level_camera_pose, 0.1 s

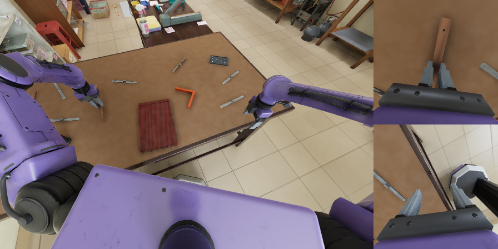R 306 527 316, 0 100 0, 9 0 -100, 72. L -517 595 459, 0 100 0, -90 0 -44, 18. Base. Camera 639, 0 88 48, 100 0 0
R577632329500600500509500400072 L371649365500600500410500456018 B500500500

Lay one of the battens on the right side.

L383644360500600499409499458000
